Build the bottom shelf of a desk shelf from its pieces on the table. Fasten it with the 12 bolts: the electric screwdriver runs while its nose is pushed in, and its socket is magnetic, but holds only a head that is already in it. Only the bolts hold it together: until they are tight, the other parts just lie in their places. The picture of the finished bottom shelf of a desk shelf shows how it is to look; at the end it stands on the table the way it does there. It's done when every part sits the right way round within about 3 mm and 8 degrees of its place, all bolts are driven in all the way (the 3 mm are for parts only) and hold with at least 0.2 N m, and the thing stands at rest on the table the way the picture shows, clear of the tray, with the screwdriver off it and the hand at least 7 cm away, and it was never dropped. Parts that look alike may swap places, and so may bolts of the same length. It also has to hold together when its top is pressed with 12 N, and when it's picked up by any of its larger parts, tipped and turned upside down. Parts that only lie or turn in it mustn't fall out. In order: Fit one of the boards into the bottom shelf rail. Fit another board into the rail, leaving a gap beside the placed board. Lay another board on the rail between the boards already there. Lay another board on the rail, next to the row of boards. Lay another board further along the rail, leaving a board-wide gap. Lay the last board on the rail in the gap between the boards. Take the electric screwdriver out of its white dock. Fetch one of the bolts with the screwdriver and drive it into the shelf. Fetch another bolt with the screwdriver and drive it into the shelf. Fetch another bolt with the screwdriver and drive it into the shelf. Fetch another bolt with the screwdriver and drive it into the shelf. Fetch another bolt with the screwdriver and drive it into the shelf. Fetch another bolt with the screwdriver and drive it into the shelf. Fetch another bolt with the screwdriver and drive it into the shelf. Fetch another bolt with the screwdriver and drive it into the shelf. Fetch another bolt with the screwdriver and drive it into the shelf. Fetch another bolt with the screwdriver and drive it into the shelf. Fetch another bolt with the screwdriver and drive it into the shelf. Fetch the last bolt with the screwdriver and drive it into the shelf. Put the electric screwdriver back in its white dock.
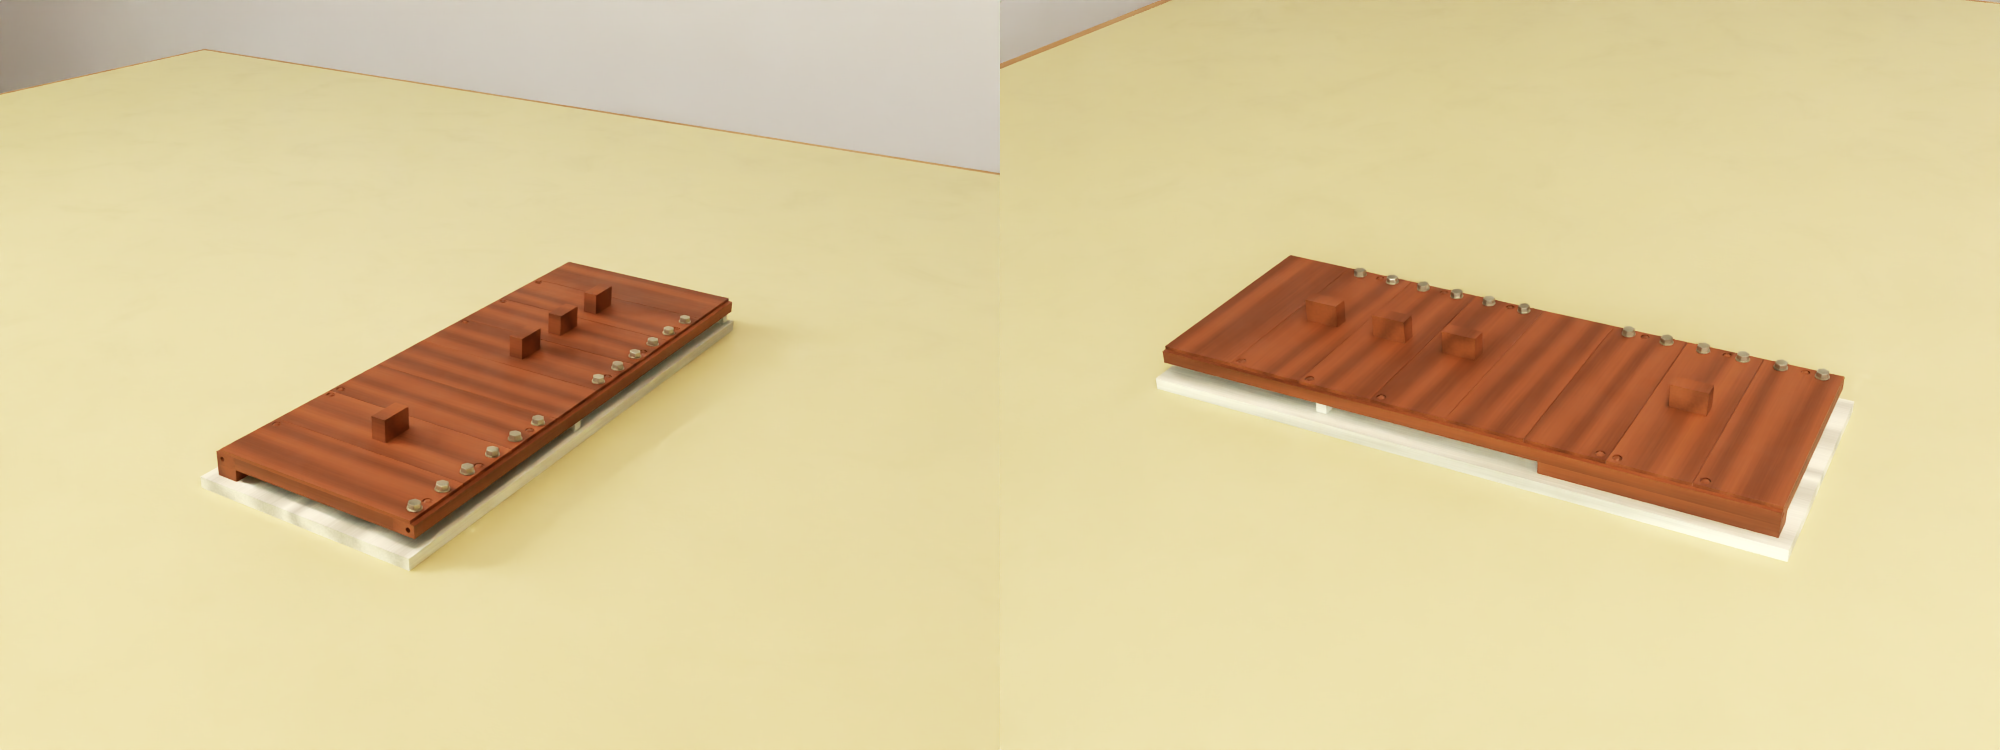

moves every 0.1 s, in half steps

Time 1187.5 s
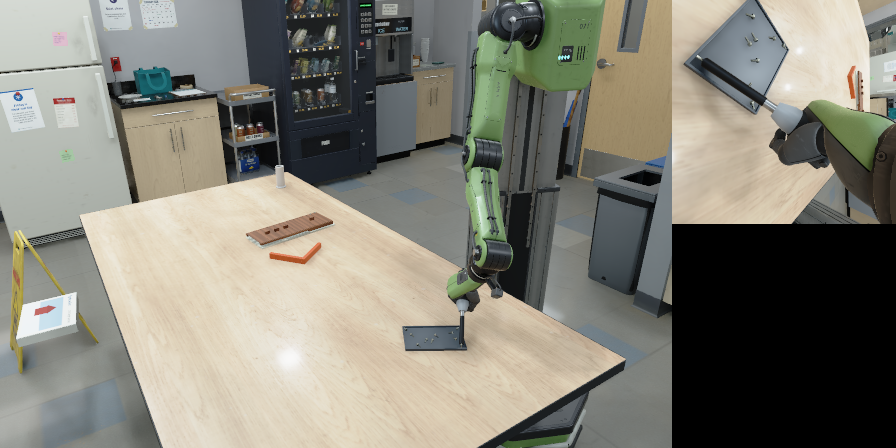C523 R581682540541582540410528534000t535563603i520537569m506536568r491532562e591591573

R499494508498500501500r500511492
R500494510
R500492510
R501492507500498500500
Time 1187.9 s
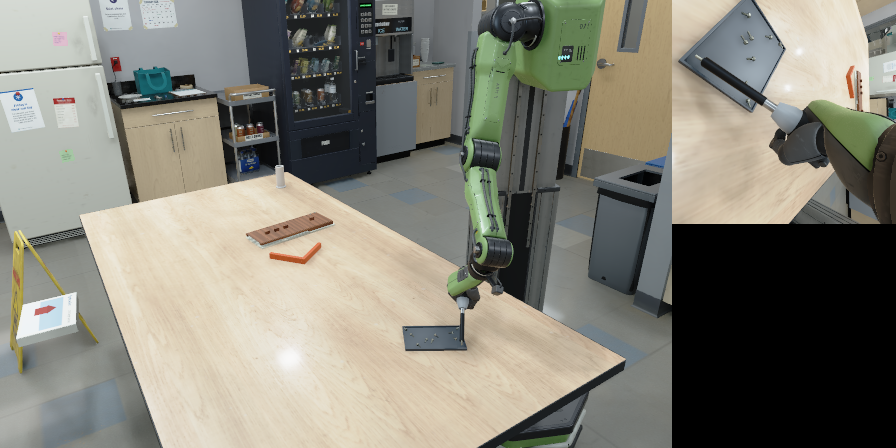C523 R581680541540583540410527534000t535563603i520537569m506536568r491533563e590593576

R499494506m499510489
Rr499511491
R500496500
hold
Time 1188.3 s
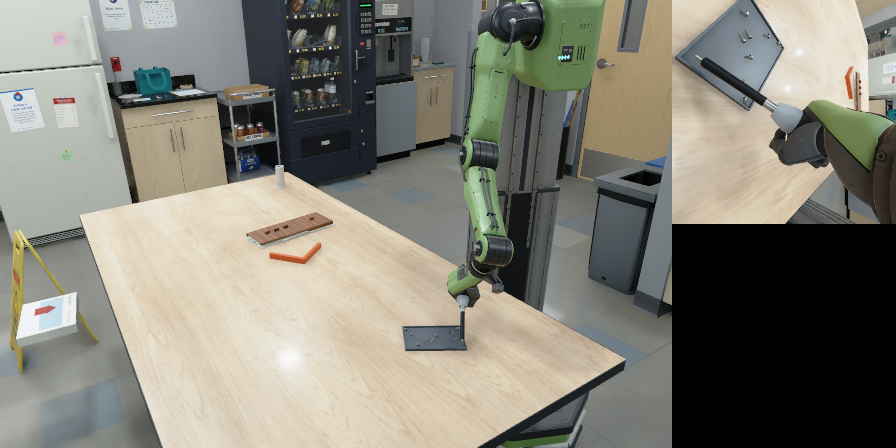C523 R581680542540582540410527533000t535563603i520537569m505536568r491533563e590593577

R500498500
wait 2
Rr498511491
hold
Rm500510489
hold
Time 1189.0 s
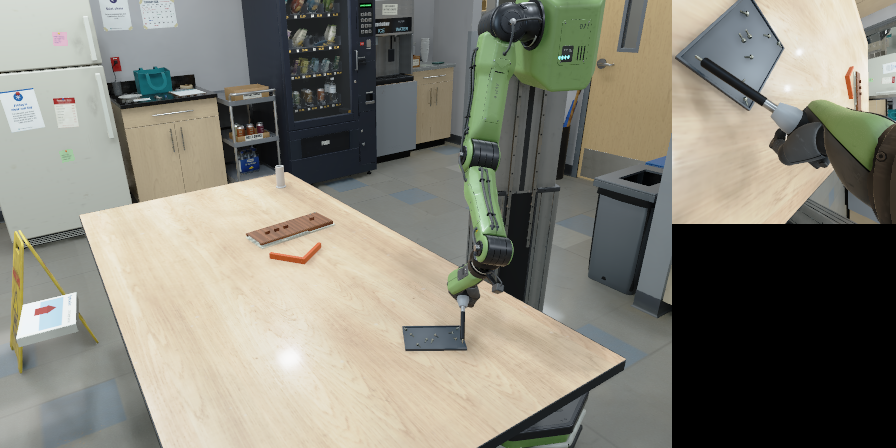C523 R581680542540582540410527533000t535563603i520537569m505536568r490533563e590593577

Rr499511491
hold
hold
Rm501510489
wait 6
Rm500510489r500511491
hold
hold
Rr499511491
hold
Rm499510489
hold
hold
hold
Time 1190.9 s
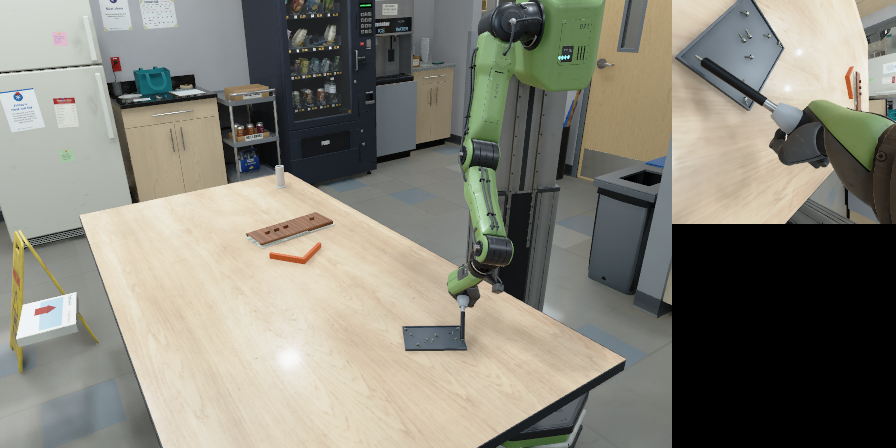C523 R581680542540582540410527533000t535563603i520537569m505536568r491533563e590593577

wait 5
Rr498511491
Rm500510489
hold
Rr499511491
hold
hold
Rm501510489
hold
hold
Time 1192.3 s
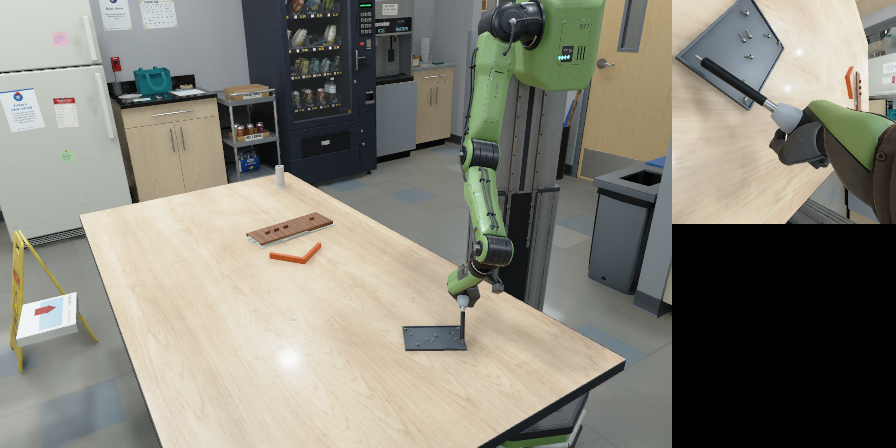C523 R581680542540582540410527533000t535563603i520537569m506536568r490533563e590593577

hold
Ri501507488
hold
hold
Rm500510489
hold
Rr500511491
hold
hold
Rm499510489r499511491
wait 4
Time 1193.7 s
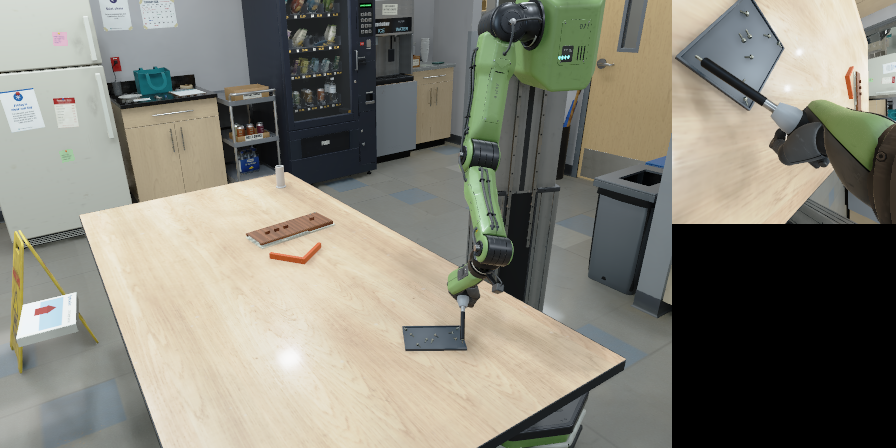C523 R581680542540582540410527533000t535563603i520537569m505536568r491533563e590593577

hold
hold
hold
Rm500510489
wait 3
Rr498511491
hold
hold
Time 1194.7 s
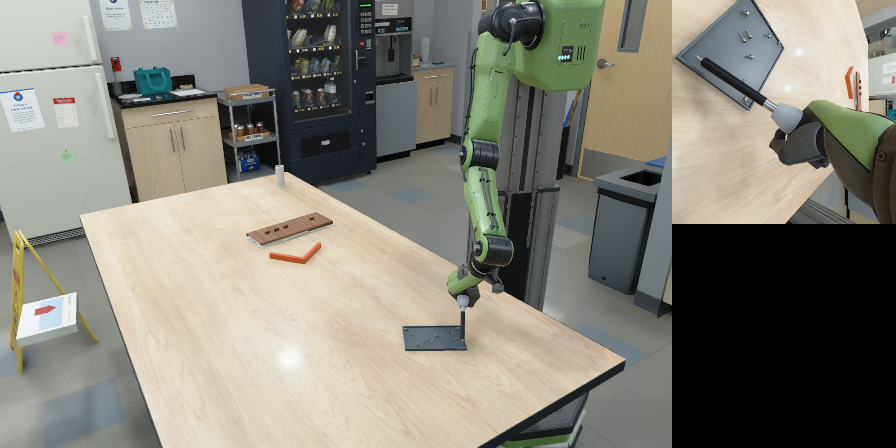C523 R581680542540582540410527533000t535563603i520537569m505536568r490533563e590593577

Rm501510489
Rr499511491
Ri501507489
hold
hold
hold
Rm500510489
hold
hold
hold
hold
Rr500511491
hold
Rm499510489
hold
Rr499511491
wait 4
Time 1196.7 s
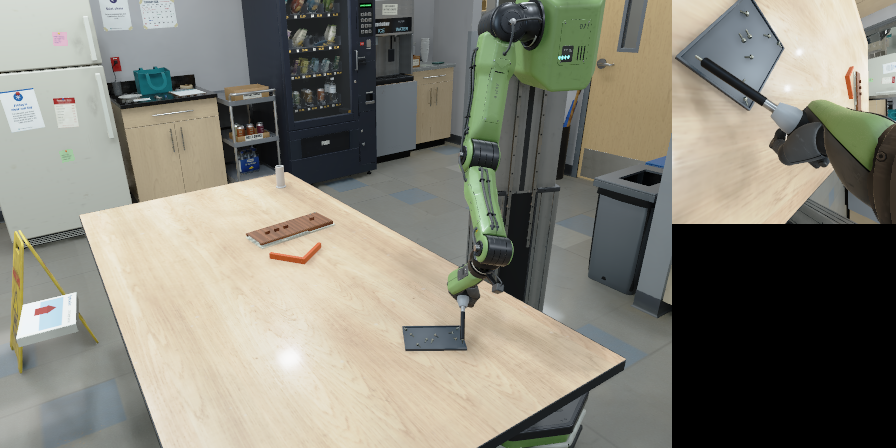C523 R581680542540582540410527533000t535563603i520537569m505536568r491533563e590593577

hold
R498494501498500501500m500510489
R498486501
R498478501500500503500
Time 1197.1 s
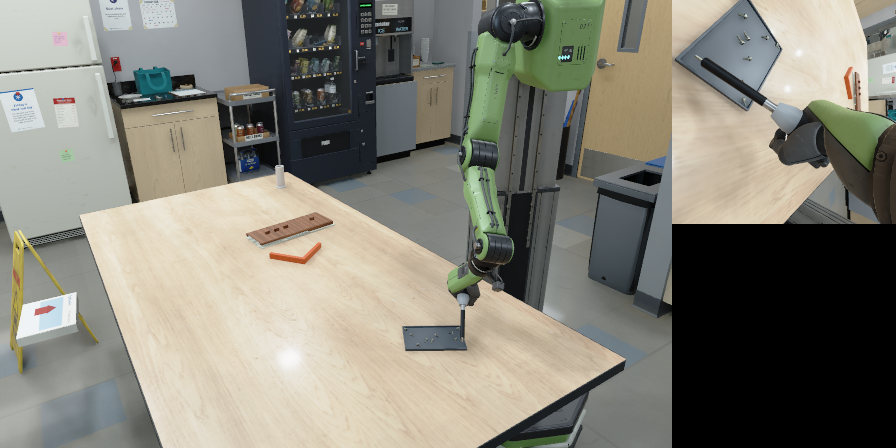C523 R581678542539583540410527533000t535563603i520537569m505536568r491533563e590593578

R500472503
R500472503
R500474500500500503500r498511491
R495478496498496501500
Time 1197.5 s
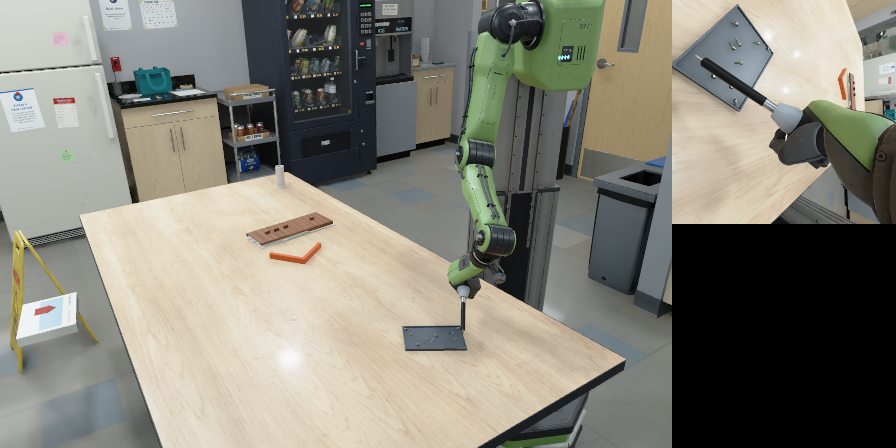C523 R581673542538583540409526533000t535563603i520537569m505536568r490533563e589594582

R485486484494490499500m501510489
R472492471488484497500
R461492457482476496500r499511491
R455490452479470496500
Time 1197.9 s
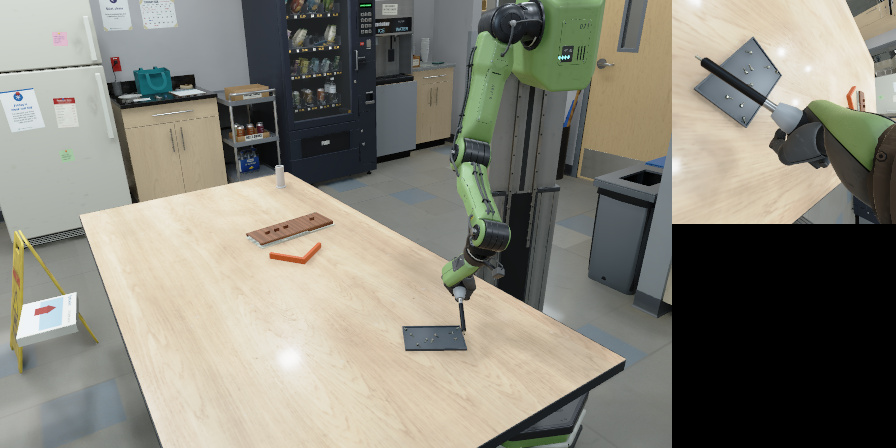C523 R575671535535586538406530517000t535563603i520537569m506536568r490533563e585593582

R451488450480468498500
R452486451480468500500
R453484453480468500500m500510489
R456484456481468502500
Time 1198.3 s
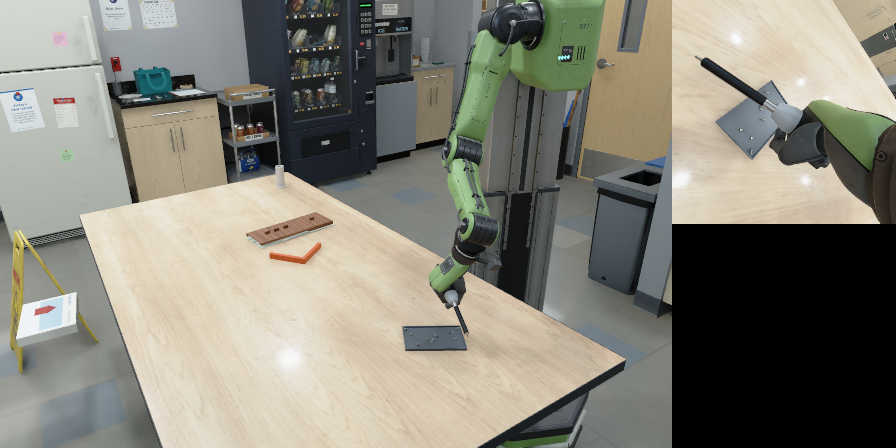C523 R564669525527590533406532491000t535563603i520537569m506536568r490533563e580592581

R456480456481466505500
R457478458481466505500
R457478458482466506500
R455478459485466507500
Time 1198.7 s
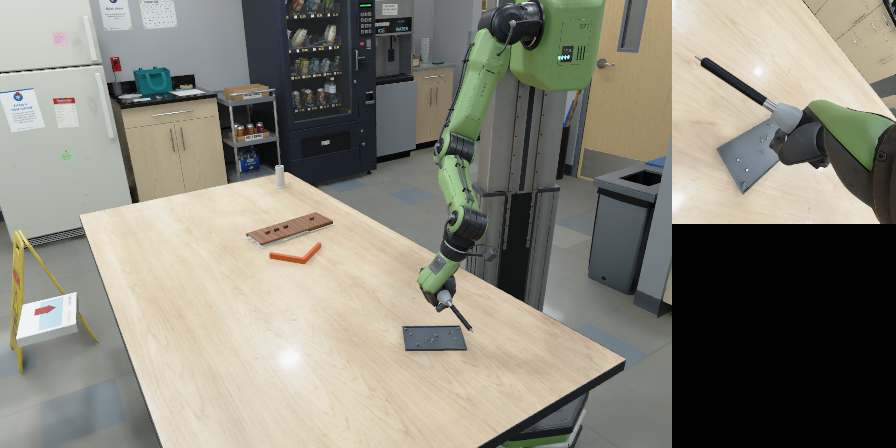C523 R555665516517595527411526464000t535563603i520537569m506536568r490533563e575590582

R456476460485466509500r500511491
R458472462486466511500m499510489
R459472464486468511500
R461472462487468513500
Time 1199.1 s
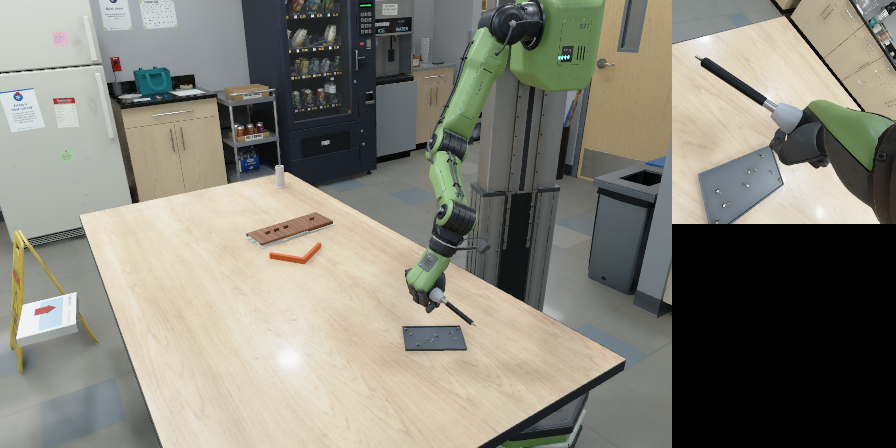C523 R546661508505597522419517444000t535563603i520537569m505536568r491533563e570588583

R462472464487468513500r499511491
R463470465488466514500
R464468467489466516500
R464466467488468517500
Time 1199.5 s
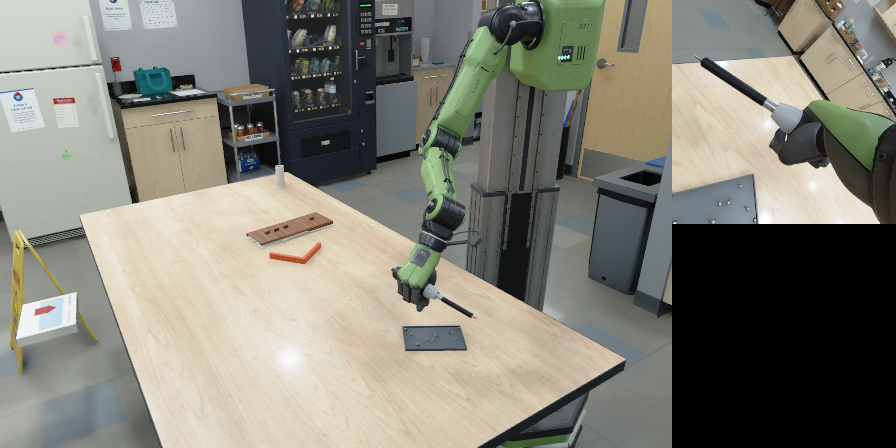C523 R537654499489599513437503423000t535563603i520537569m505536568r491533563e565585583

R467466467488468517500m500510489
R468466469491468517500
R469466471492470519500
R469464473490470520500
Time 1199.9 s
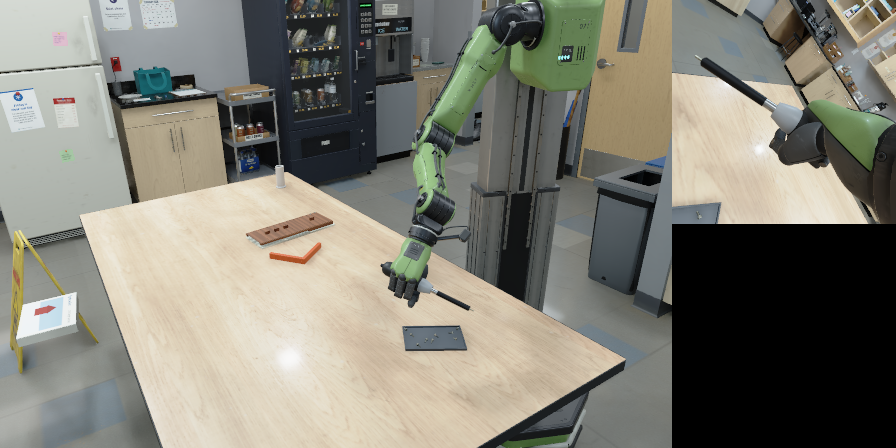C523 R529648492474597502456490410000t535563603i520537569m505536568r491533563e561583584

R471464472490470520500
R472462474492470522500
R472462474492472522500m501510489
R472462476493472523500
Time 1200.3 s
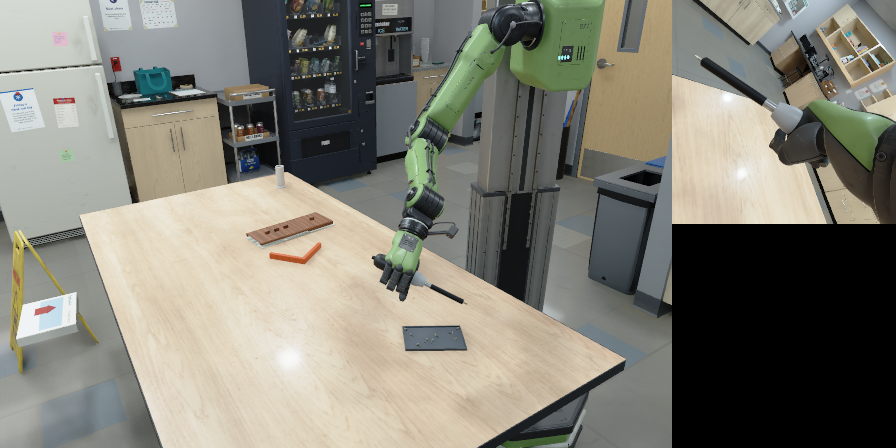C523 R522640486460591490479480404000t535563603i520537569m506536568r491533563e556580584

R473460478491472525500
R477460480491472525500
R477458480492474526500r498511491
R477458480492474526500
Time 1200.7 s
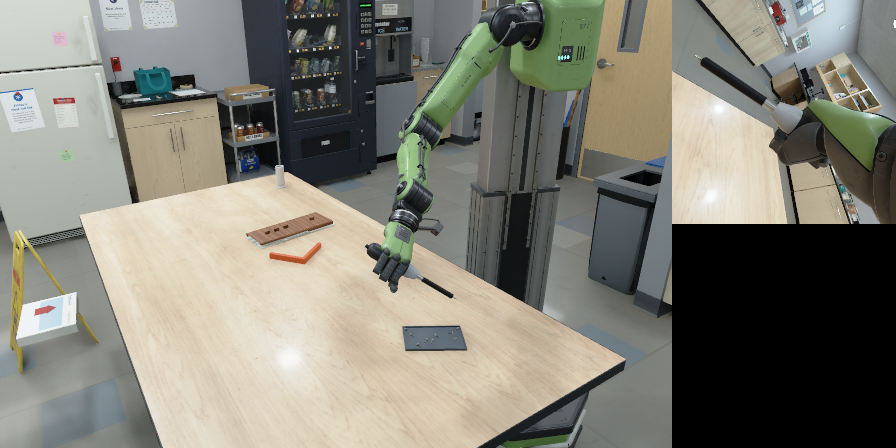C523 R516631481448582476503474404000t535563603i520537569m506536568r491533563e552577585

R478458482492474526500
R479460483492476526500m500510489
R478456484494476528500r499511491
R479456486494476528500
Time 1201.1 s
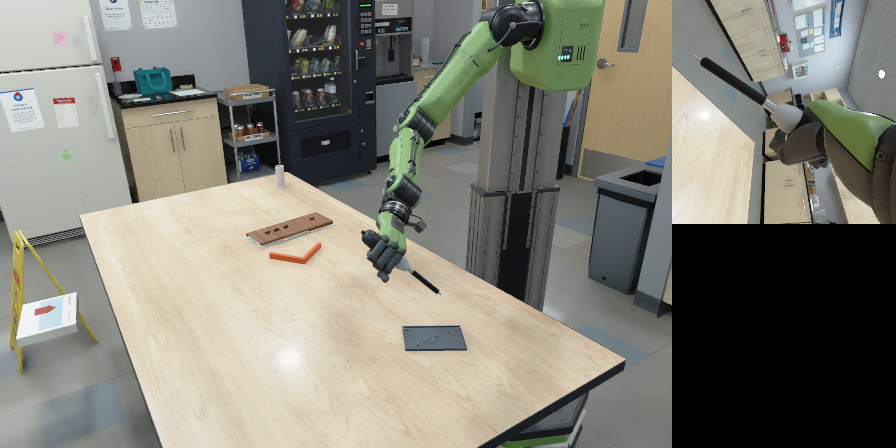C523 R511623477439570463523472407000t535563603i520537569m506536568r490533563e549574585

R479456489494478528500
R480456490494478528500
R480454490492478529500m499510489
R481454492493478531500
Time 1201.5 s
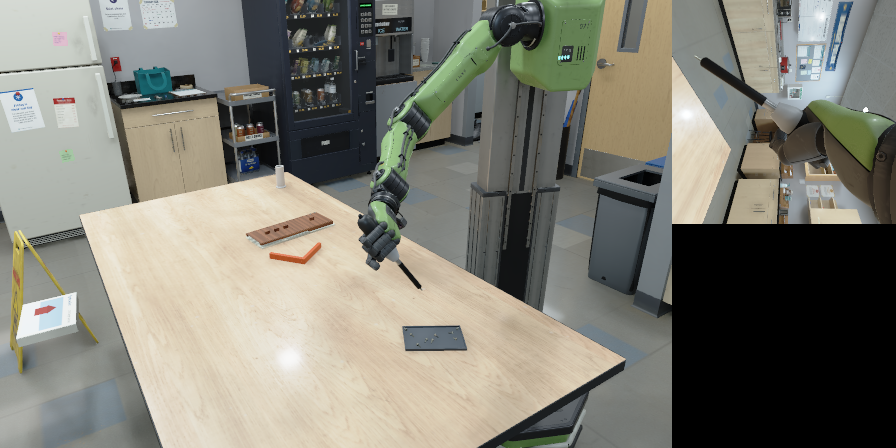C523 R506612473433552448547475415000t535563603i520537569m505536568r490533563e545570586

R481452492493480531500
R482452494493480531500
R481450495493482531500
R482452496493482531500
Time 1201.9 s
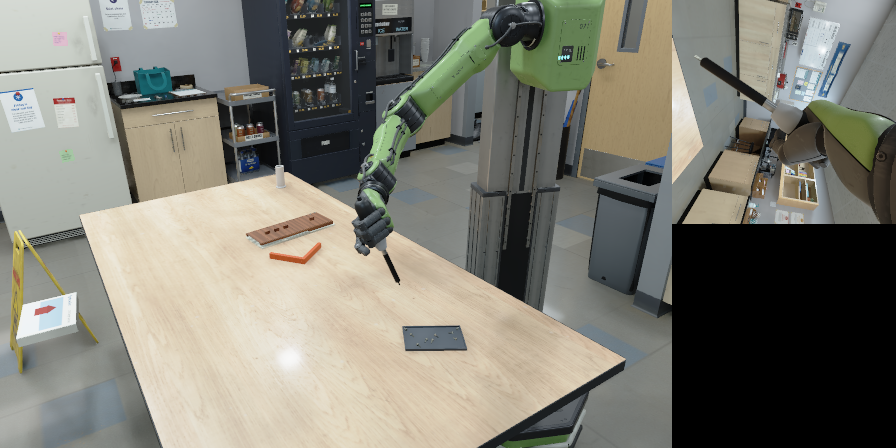C523 R501601471431533436563484424000t535563603i520537569m505536568r490533563e541566586

R483450498493482531500
R483448498493484531500m500510489r500511491
R482446499493484533500
R484450499493486531500
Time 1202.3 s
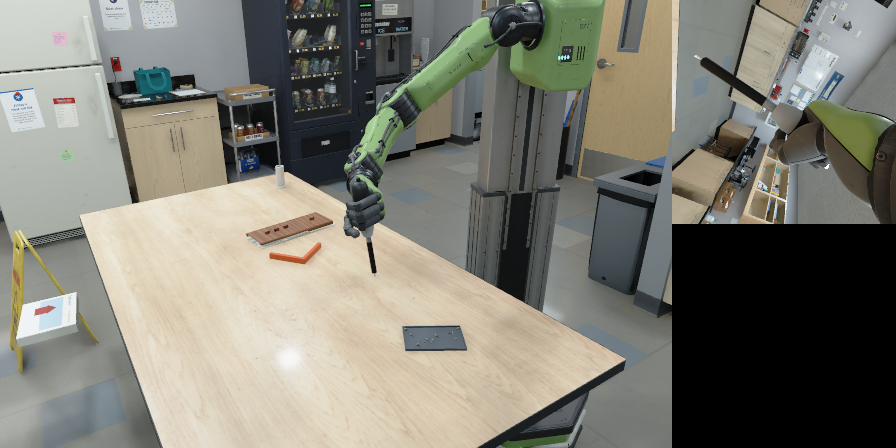C523 R497590470434513426574497433000t535563603i520537569m505536568r491533563e538561586

R487458500494488525500
R491470502495492516500r499511491
Rm501510489
R501494502
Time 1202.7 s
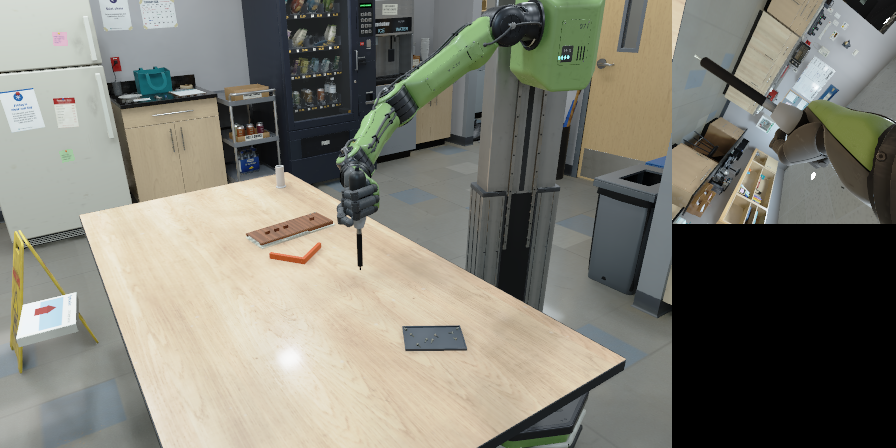C523 R496585470436505423577502436000t535563603i520537569m506536568r491533563e536559586

hold
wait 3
Rm500510489
R500498503 B500500496
R491500507503500500500 B500500490
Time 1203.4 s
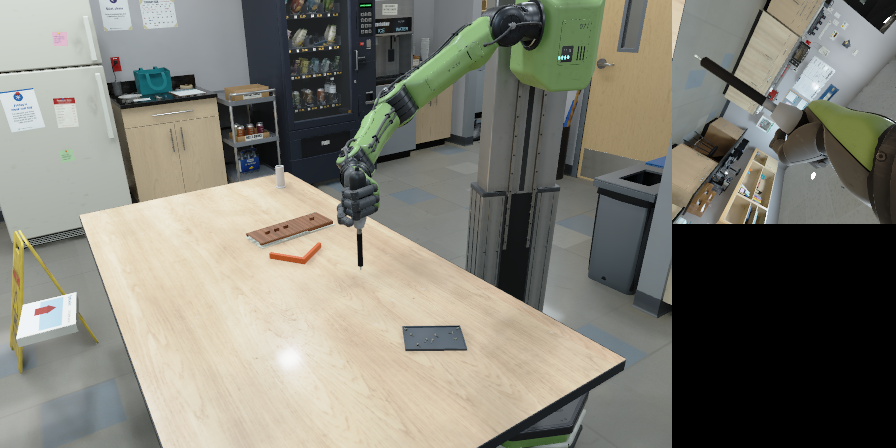C523 R495585470436505423577502436000t535563603i520537569m506536568r491533563e536559586

R474500515503502500500 B500500481
R458502525503504500500m499510489r498511491 B500500472
R451502531503504498500 B500500463
R451502535503504498500 B500500456
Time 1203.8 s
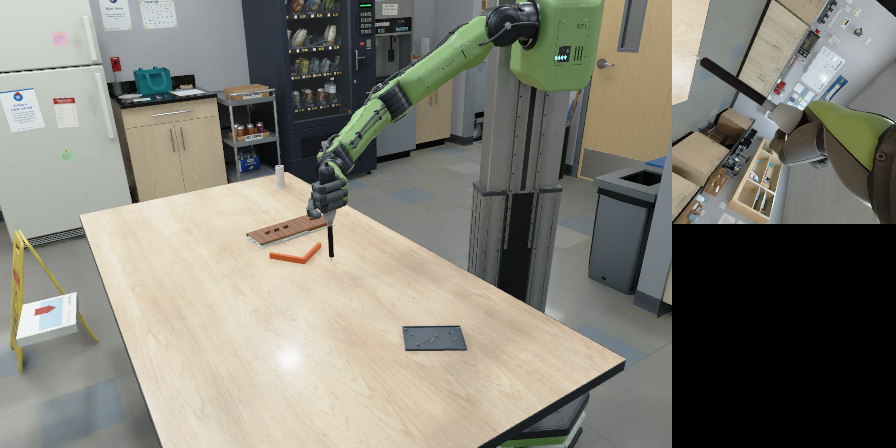C523 R477585486429506430570503429000t535563603i520537569m505536568r490533563e532557595

R454502536503504500500 B500500449
R461504535503504500500r499511491 B500500443
R464502535502504499500 B500500436
R467502536500504500500 B500500431
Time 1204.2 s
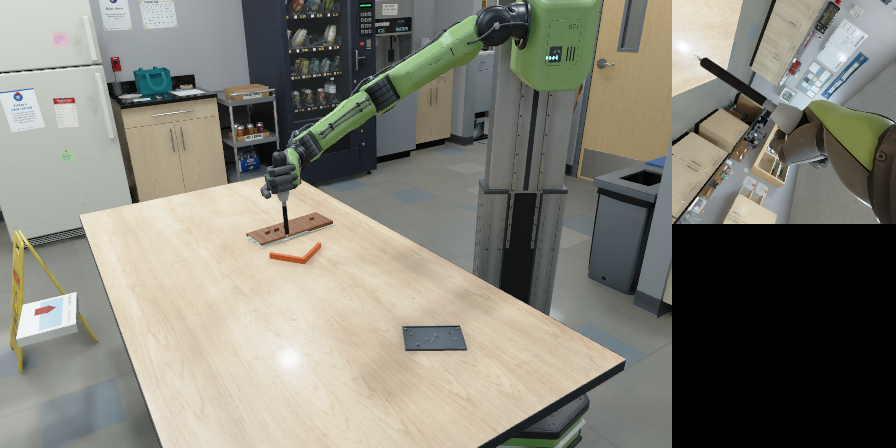C523 R448587524417507445556504417000t535563603i520537569m505536568r490533563e527555614

R473502536500504500500 B500500426
R480502533m500510489 B500500423
R485500529500504500500 B500500419
R488500527 B500500416
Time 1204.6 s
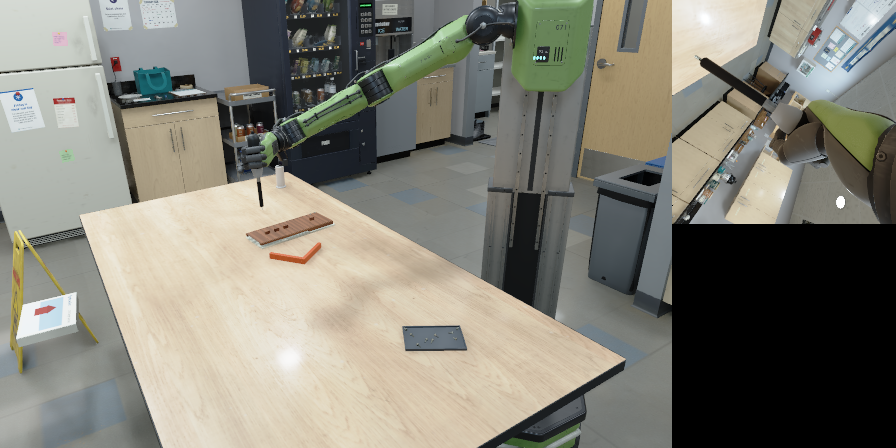C523 R427587579406506467534504406000t535563603i520537569m505536568r490533562e527554641

R493500523m501510489r500511491 B500500415
R496500518499502498500 B500500414
R499498511 B500500414
R502498506 B500500414
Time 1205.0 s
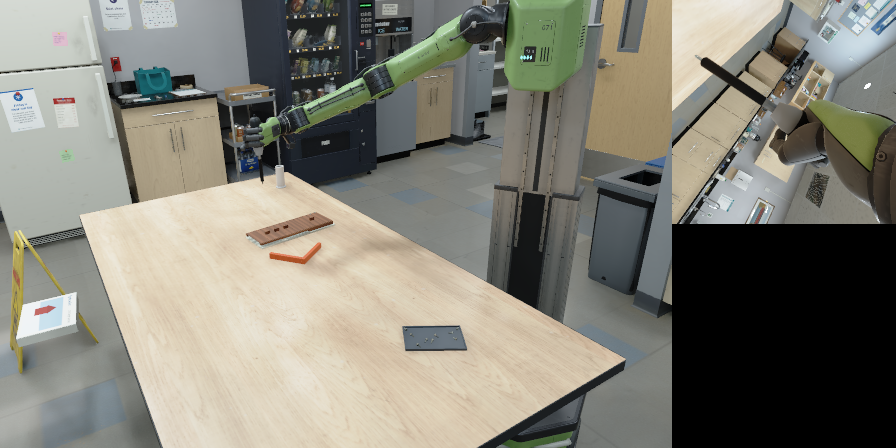C523 R421588632401506489511503401000t535563603i520537569m506536568r491533562e534554669

R502498499 B500500417
R503498490r499511491 B500500419
R501496482 B500500423
R502496476502498499500m500510489 B500500427
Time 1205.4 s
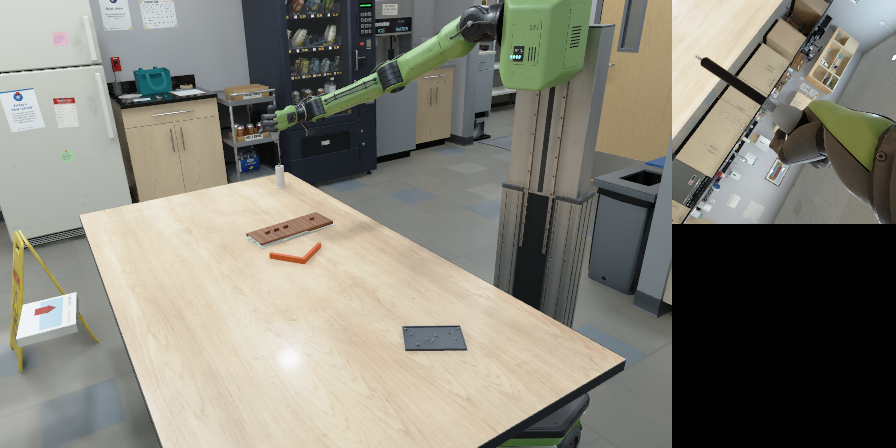C523 R429588685401506513487503401000t535563603i520537569m506536568r491533562e548554694

R499494470 B500500432
R497494464500498497500 B500500438
R495494458500498497500m499510489 B500500444
R494494454500496500500r498511492 B500500450
